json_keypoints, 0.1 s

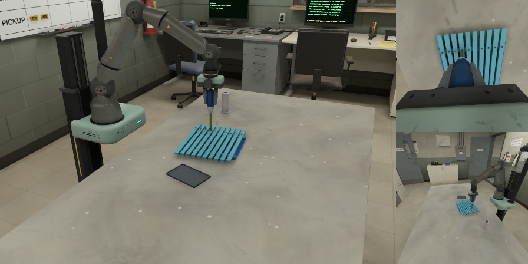R 525 152 169, 0 0 -100, 99 12 0, 33. Base. Camera 1155 -1228 725, -41 81 -42, 90 44 -2
{"arm": {"points": [525.0, 151.5, 288.9, 498.0, 148.7, 169.0, 551.1, 155.1, 168.9]}, "base": [0.0, 0.0, 0.000]}

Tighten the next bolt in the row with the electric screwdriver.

{"arm": {"points": [525.0, 151.4, 283.0, 503.5, 149.3, 163.0, 545.7, 154.4, 162.9]}}
